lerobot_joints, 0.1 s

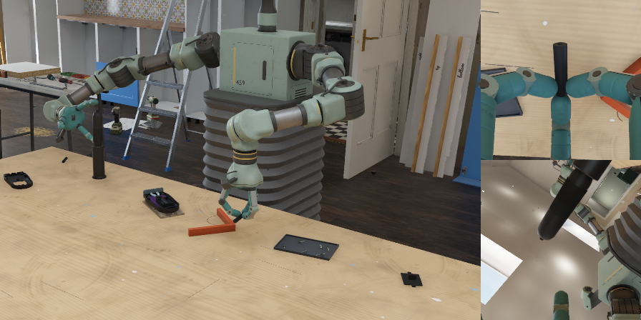R joints 47 70 -83 40 -45 137 -87, 397 -486 169, 26 97 0, -97 26 0, 142, tips 0 -82 146, 71 41 147, -71 41 147. L joints 82 45 -95 84 -123 94 -43, 549 301 79, 0 0 -100, 58 -81 0, 8, tips 0 14 132, 11 -6 133, -8 -5 131. Torso joints 352. Base. Camera 1779 1178 689, -77 -56 -29, -59 80 3
{"right_j1.pos": 46.7, "right_j2.pos": 69.8, "right_j3.pos": -83.3, "right_j4.pos": 40.0, "right_j5.pos": -44.7, "right_j6.pos": 137.2, "right_j7.pos": -86.7, "right_grip.pos": 100, "right_thumb_x.pos": 0.0, "right_thumb_y.pos": -81.8, "right_thumb_z.pos": 146.4, "right_index_x.pos": 70.8, "right_index_y.pos": 40.6, "right_index_z.pos": 146.7, "right_middle_x.pos": -70.6, "right_middle_y.pos": 41.2, "right_middle_z.pos": 146.9, "left_j1.pos": 81.8, "left_j2.pos": 44.7, "left_j3.pos": -94.9, "left_j4.pos": 83.9, "left_j5.pos": -123.1, "left_j6.pos": 94.4, "left_j7.pos": -42.9, "left_grip.pos": 5, "left_thumb_x.pos": 0.0, "left_thumb_y.pos": 13.6, "left_thumb_z.pos": 132.4, "left_index_x.pos": 10.7, "left_index_y.pos": -5.8, "left_index_z.pos": 132.8, "left_middle_x.pos": -8.3, "left_middle_y.pos": -4.7, "left_middle_z.pos": 131.1, "t1.pos": 352.1, "forward.pos": 0.0, "left.pos": 0.0, "turn_left.pos": 0.0}

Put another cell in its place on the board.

{"right_j1.pos": 46.4, "right_j2.pos": 69.1, "right_j3.pos": -83.4, "right_j4.pos": 38.3, "right_j5.pos": -46.1, "right_j6.pos": 139.6, "right_j7.pos": -88.5, "right_grip.pos": 100, "right_thumb_x.pos": 0.0, "right_thumb_y.pos": -81.7, "right_thumb_z.pos": 146.4, "right_index_x.pos": 71.3, "right_index_y.pos": 40.8, "right_index_z.pos": 146.4, "right_middle_x.pos": -70.9, "right_middle_y.pos": 41.5, "right_middle_z.pos": 146.8, "left_j1.pos": 82.1, "left_j2.pos": 44.3, "left_j3.pos": -95.0, "left_j4.pos": 84.5, "left_j5.pos": -123.5, "left_j6.pos": 94.8, "left_j7.pos": -42.1, "left_grip.pos": 0, "left_thumb_x.pos": 0.0, "left_thumb_y.pos": 10.6, "left_thumb_z.pos": 130.4, "left_index_x.pos": 7.4, "left_index_y.pos": -2.3, "left_index_z.pos": 129.9, "left_middle_x.pos": -7.0, "left_middle_y.pos": -4.4, "left_middle_z.pos": 129.9, "t1.pos": 352.1, "forward.pos": 0.2, "left.pos": 1.4, "turn_left.pos": 0.0}
